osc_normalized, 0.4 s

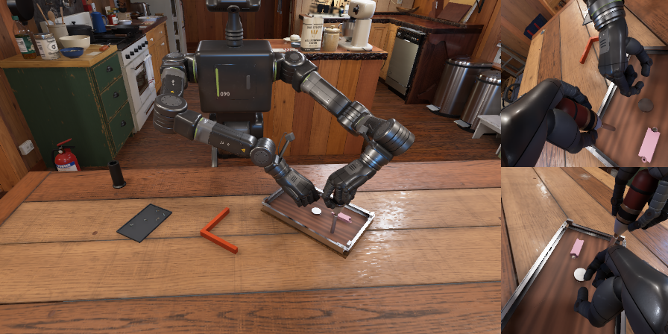R 463 219 59, -29 31 -91, 73 69 0, 4, tips 18 33 106, 18 61 108, 7 43 74, -10 41 66, -21 39 60. L 577 280 136, 0 0 -100, -18 98 0, 31, tips 15 -22 124, 24 -68 125, 7 -68 125, -10 -42 58, -21 -41 52. Base. Camera 1194 1 658, -84 5 -54, 5 100 0

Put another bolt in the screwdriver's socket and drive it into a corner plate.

[0.000, 0.000, 0.000, 0.000, 0.000, 0.000, 0.93, 0.000, 0.000, 0.000, 0.000, 0.000, 0.000, 0.000, 0.000, 0.000, 0.000, 0.000, 0.000, 0.000, 0.000, 0.000, -0.006, -0.002, -0.009, 0.000, 0.000, 0.000, 0.68, 0.006, -0.035, -0.009, -0.003, 0.006, -0.002, 0.000, 0.006, 0.000, 0.001, -0.006, -0.002, -0.003, 0.001, 0.002, 0.000, 0.000, 0.000]
